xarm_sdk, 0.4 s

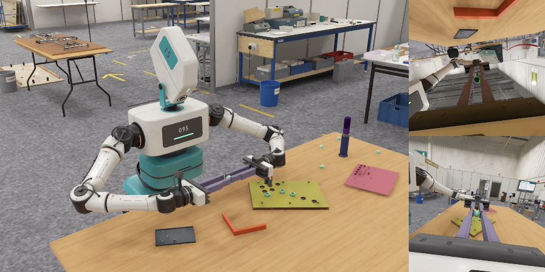R 440 -20 190, 0 100 0, 100 0 0, 26. L 440 12 190, 0 -100 0, 100 0 0, 18. Base. Camera 1469 -882 925, -74 56 -38, 61 79 -2
right.set_servo_cartesian([440.2, -19.8, 190.5, -131.6, -89.8, 41.7])
right.set_gripper_position(171)
left.set_servo_cartesian([440.0, 12.3, 189.7, 151.4, 89.9, 61.1])
left.set_gripper_position(122)
base.move(0.0, 0.0, 0.0)

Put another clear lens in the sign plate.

right.set_servo_cartesian([437.7, -89.9, 191.3, -128.8, -89.8, 38.8])
left.set_servo_cartesian([434.4, 58.6, 175.2, 164.0, 81.3, 72.4])
left.set_gripper_position(9)
